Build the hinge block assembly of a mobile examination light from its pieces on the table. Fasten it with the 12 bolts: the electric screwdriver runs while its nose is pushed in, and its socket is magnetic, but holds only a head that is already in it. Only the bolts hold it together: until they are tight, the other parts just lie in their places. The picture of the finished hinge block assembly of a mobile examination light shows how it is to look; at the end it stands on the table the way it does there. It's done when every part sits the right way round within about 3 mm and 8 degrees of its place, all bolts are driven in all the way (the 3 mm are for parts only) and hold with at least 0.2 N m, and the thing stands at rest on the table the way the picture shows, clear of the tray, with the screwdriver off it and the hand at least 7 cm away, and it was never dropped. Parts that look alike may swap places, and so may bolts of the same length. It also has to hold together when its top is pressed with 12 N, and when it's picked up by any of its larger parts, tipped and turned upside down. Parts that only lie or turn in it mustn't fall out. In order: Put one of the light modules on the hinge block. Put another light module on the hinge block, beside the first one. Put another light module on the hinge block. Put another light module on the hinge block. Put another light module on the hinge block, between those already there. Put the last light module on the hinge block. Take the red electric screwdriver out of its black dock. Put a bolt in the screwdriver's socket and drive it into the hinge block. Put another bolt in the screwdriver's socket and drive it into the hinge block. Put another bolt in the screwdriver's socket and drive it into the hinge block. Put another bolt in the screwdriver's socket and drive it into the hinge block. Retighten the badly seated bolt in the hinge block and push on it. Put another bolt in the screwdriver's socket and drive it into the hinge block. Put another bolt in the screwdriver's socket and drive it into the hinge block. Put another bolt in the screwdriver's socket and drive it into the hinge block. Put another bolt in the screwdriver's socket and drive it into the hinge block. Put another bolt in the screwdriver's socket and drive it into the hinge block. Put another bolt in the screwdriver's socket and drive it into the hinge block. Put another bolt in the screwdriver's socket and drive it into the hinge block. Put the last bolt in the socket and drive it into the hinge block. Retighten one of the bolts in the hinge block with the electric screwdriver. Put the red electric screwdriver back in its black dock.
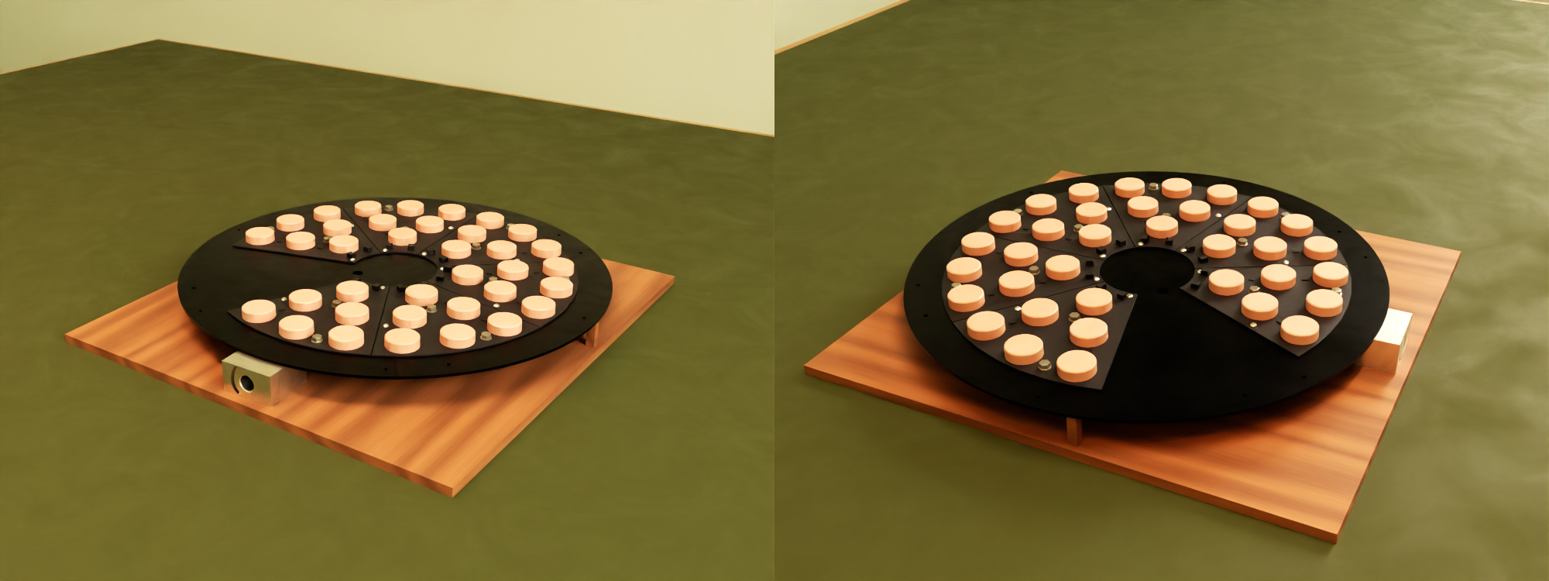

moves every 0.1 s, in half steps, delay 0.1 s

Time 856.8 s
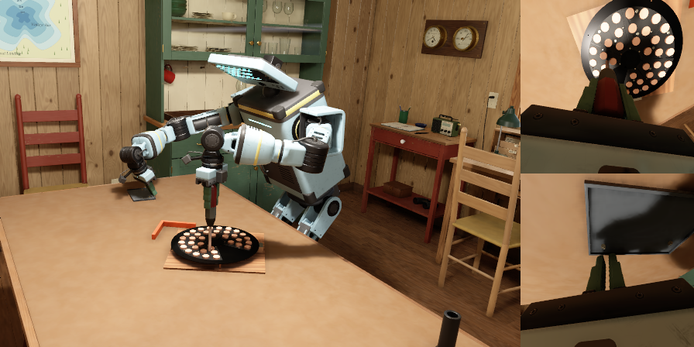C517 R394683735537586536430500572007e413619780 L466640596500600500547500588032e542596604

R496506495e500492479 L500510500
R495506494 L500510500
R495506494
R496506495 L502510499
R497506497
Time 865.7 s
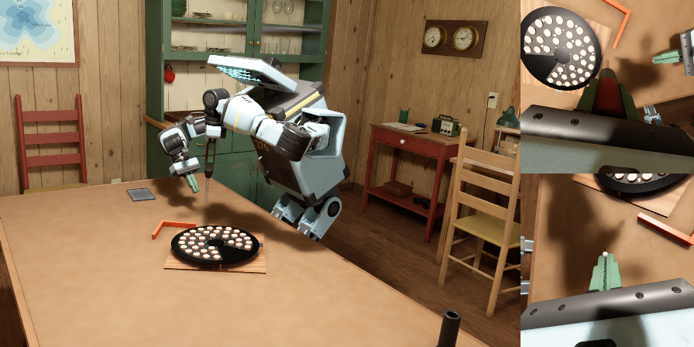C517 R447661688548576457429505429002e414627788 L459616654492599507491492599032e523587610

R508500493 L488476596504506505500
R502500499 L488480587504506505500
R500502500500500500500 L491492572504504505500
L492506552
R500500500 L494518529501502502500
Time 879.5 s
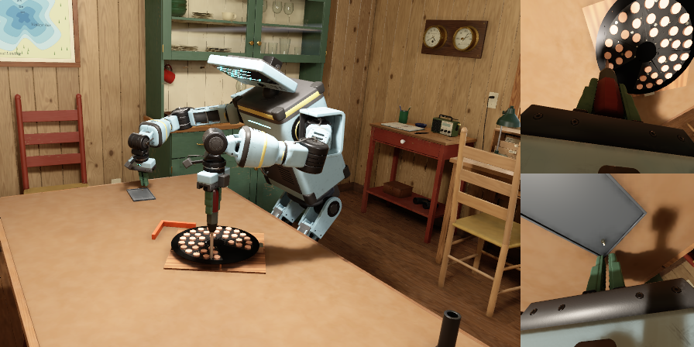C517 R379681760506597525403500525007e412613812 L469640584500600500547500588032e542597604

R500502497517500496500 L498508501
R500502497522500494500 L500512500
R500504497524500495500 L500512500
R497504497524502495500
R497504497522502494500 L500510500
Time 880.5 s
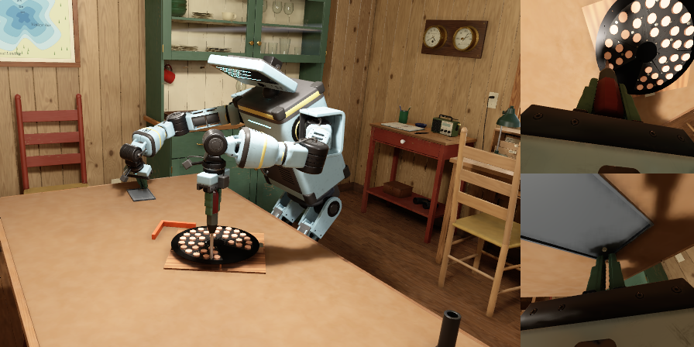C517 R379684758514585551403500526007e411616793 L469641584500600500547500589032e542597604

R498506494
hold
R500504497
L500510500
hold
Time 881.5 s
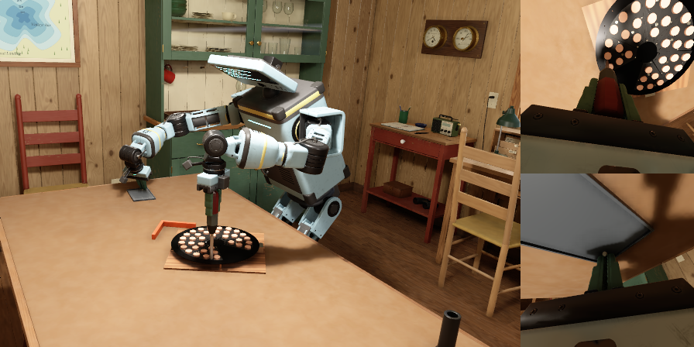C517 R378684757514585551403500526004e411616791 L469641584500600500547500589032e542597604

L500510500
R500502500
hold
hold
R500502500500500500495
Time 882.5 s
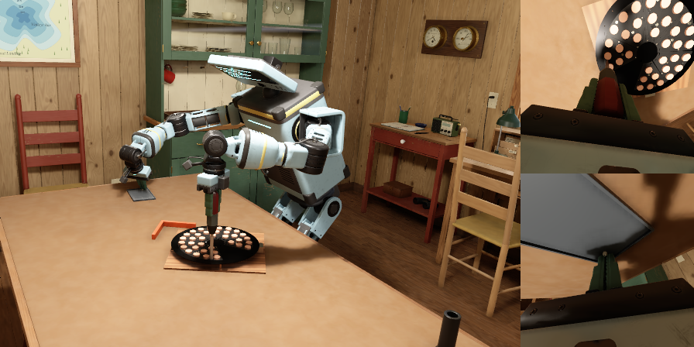C517 R378684757513585551403500526002e411616792 L469641584500600500546500589032e542597603

R499500498
R499490498
R499478498e495480504
R499472498
R499476498e494478502
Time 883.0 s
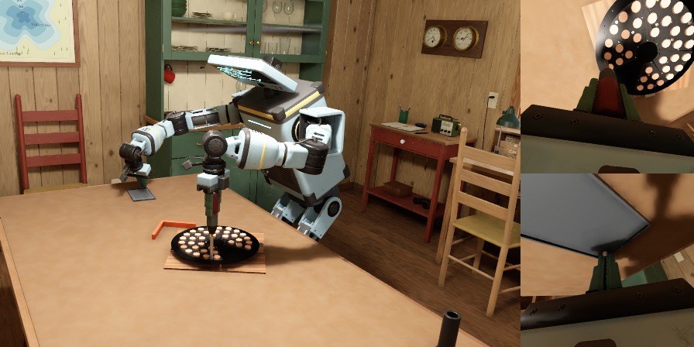C517 R378681757513585551403500526002e410613792 L469641584500600500547500589032e542597604

R500486500
hold
hold
hold
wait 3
L500508500500496500500
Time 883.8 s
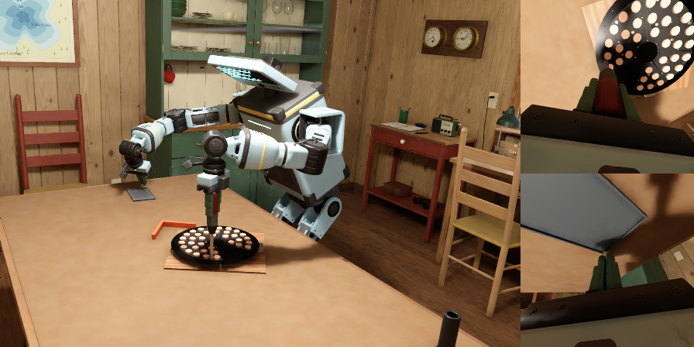C517 R378679757513585551403500526002e410611793 L469641584500600500547500589032e542598603

L499506498500490500500
L499502498500482500500
L499498498500476500500
L500496500500466500500
L500498500500454500500
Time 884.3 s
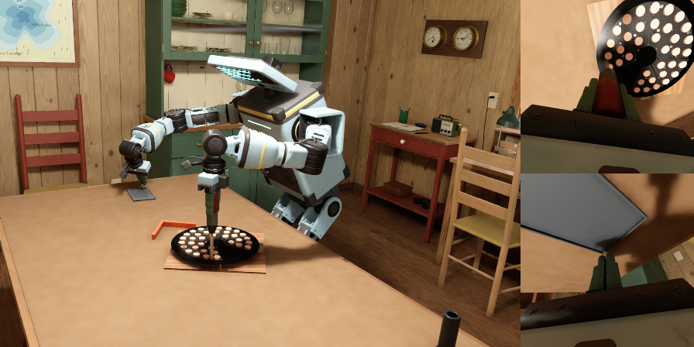C517 R378679757514585551403500526002e410611793 L468641584500600500532500595032e541597604

L500496500500446500500
R500500500 L500492500500444500500
L500490500500452500500
L500490500498462501500
L501490502498478501500
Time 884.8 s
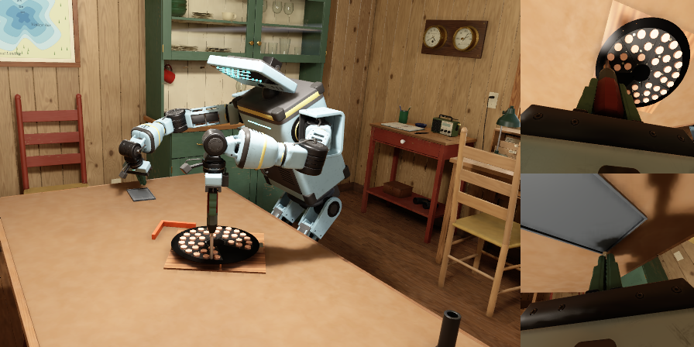C517 R378679757514585551403500526002e410611793 L468640583500600501486499599032e541598604

L500492500498492501500
hold
hold
hold
hold
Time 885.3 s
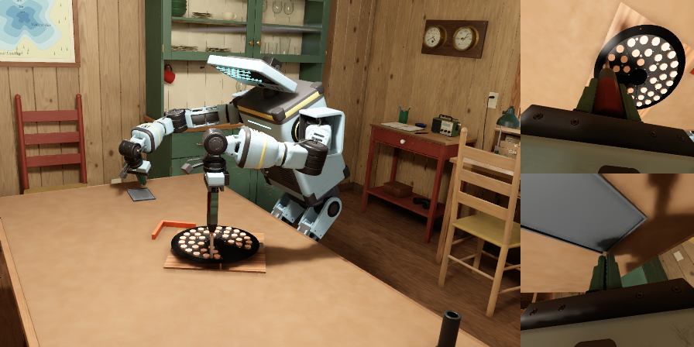C517 R378679757513585551403500526002e410611793 L469640583500600501479499598032e541598604

hold
L501498502500508500500
L501500502502528499500
L501500502502550499500
L500500500500570500500
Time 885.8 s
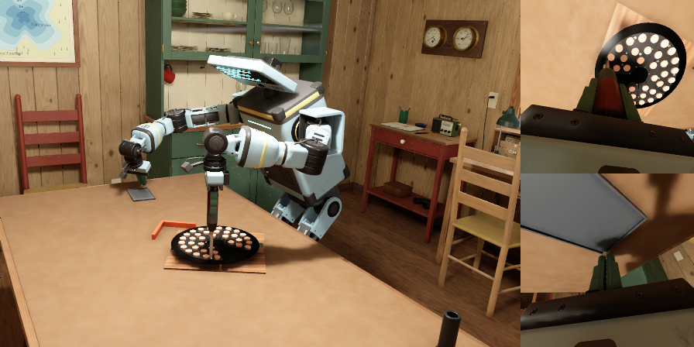C517 R378679757514585551403500526002e410611793 L469639583500600500494500600032e541598604

L500498500500574500500
L500498500500562500500e500492500
L498496501500542500500
L500496500500520500500
hold
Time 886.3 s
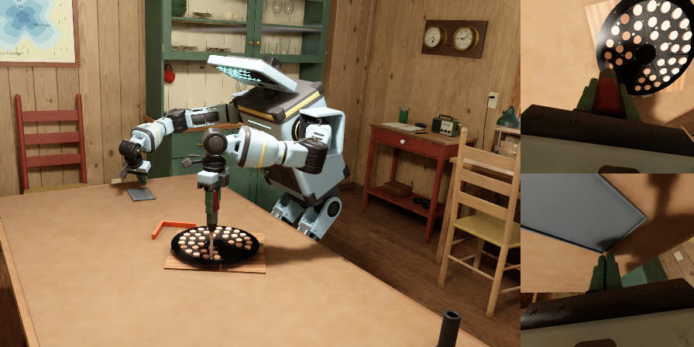C517 R378679757514585551403500526002e410611792 L468639584500600500546500589032e541597604

hold
hold
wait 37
R500498500
R502490499 L500494503
R505478496499498498500e497482503 L500492503
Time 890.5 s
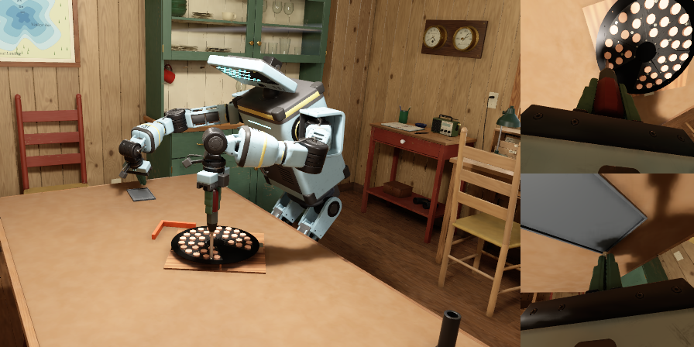C517 R378678757514585551403500526002e410611793 L468639584500600501546499589032e541597604

R515470487493494495500e495470507 L500486500
R529468475486492491500e495464510 L500482500
R547472456477486483500 L501478502
R561476442470480478500e499484511 L501474504
R571484433466478476500 L498472515500498500500
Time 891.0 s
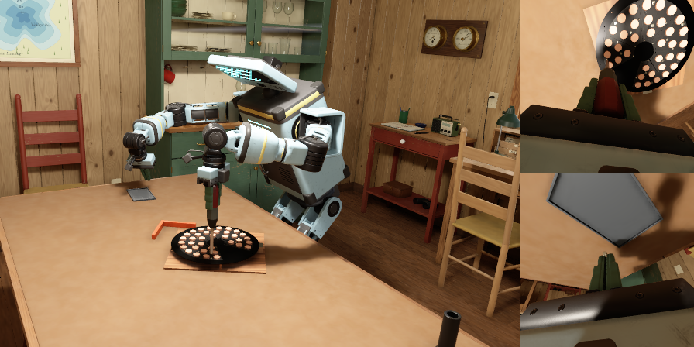C517 R388670748518590539402514513002e409604795 L469635584500600501546499589032e541595604

R577488424462476478500 L494470532501496502500
R579494423459474477500 L492472555503492503500
R578490422458474479500 L489470573503488503500
R579490423457474482500 L490472589503486503500
R579488423457474484500 L488474598504484505500
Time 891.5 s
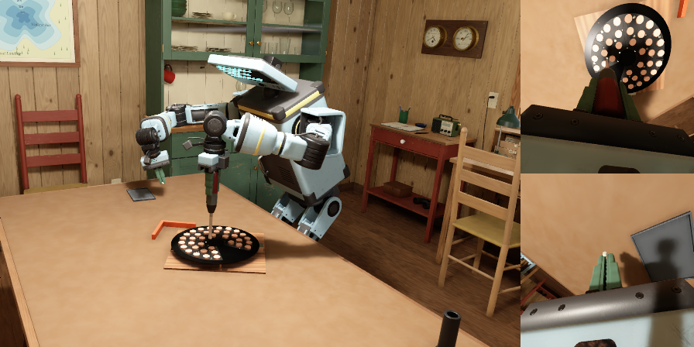C517 R409667727530595509407531480002e409607796 L466627600498600502538499592032e541593604

R580488422456474486500 L488474598505484503500
R582488421454474487500 L486474600505484503500
R580490422454474490500 L487472601505484503500
R576490423454476493500 L489474600504486502500
R576488423452476494500 L488474598504486502500e467484510
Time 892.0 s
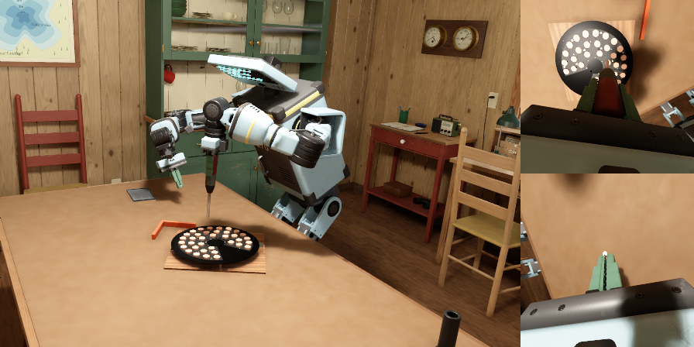C517 R431664705541589479419524446002e411615794 L463621628494600505524497597032e536592605

R576488426454476495500 L485474598505484503500
R568490432458480497500 L485474598505484503500
R559492443465484499500 L486476600505484503500
R541490459473490500500 L487474601505484503500
R526494475482494500500 L489474600507486502500e450476525
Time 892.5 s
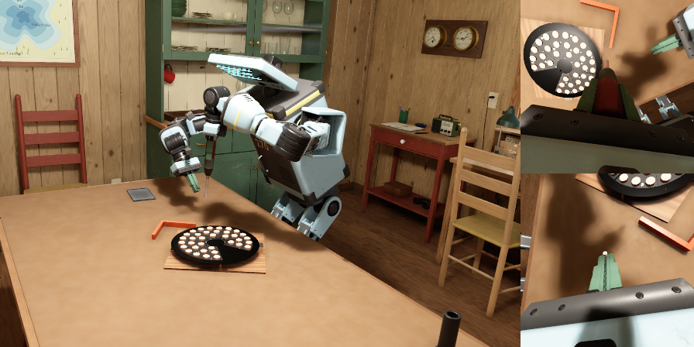C517 R448661688548576457431503428002e413623789 L460614655491599508509493599032e524587610

R512498489 L486476597505486503500
R503500497 L487482591505486503500
L488490574504488502500
L491504556503492500500
L492516536503496500500
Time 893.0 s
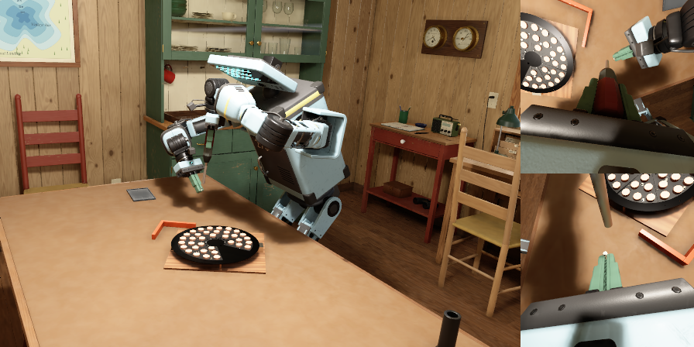C517 R449661687549575455432500427002e413624788 L456611678488599511498489599032e511583618

L495524518501498502500
L497522508
L498514504
hold
R500498500 L500500500
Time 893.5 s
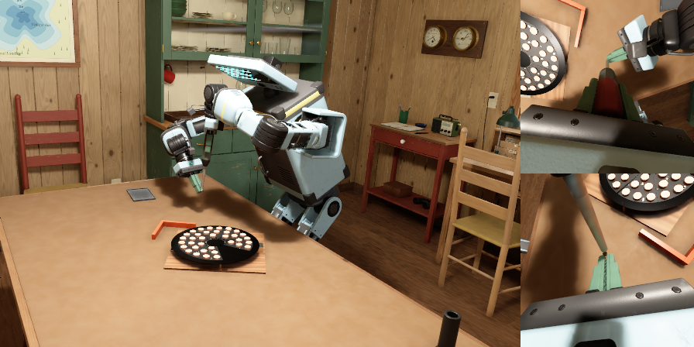C517 R449661687549575455432500427002e413624788 L455616680487599511497488599032e510586618

hold
hold
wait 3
L500500500
L500504500
L500504500
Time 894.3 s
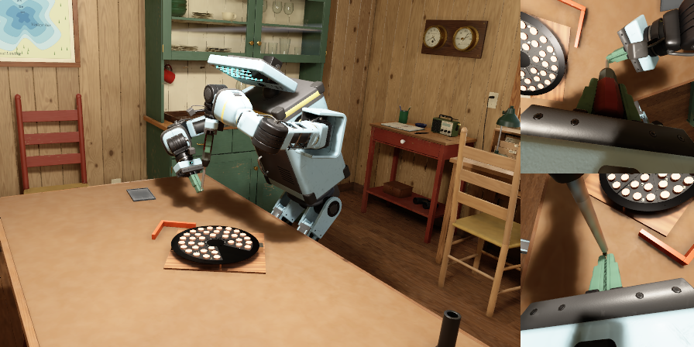C517 R449661687548575455432500427002e413624788 L455617680487599511497489599032e510586618

L500504503
L500504503
L500504503502500499500
L498504501
R500498500 L500498500500500500500
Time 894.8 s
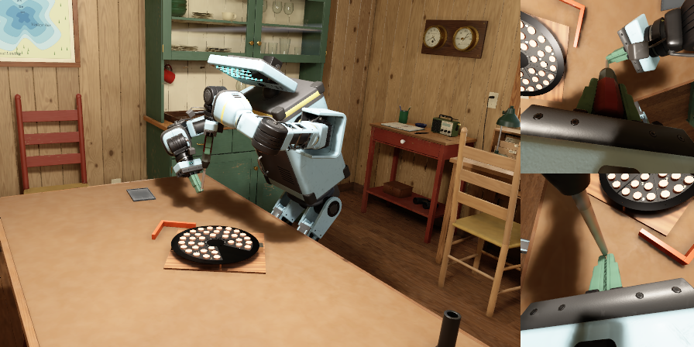C517 R449661687548575455432500427002e413624788 L455618681488599512497488599032e510587618

hold
hold
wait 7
L498500501
hold
L497500503
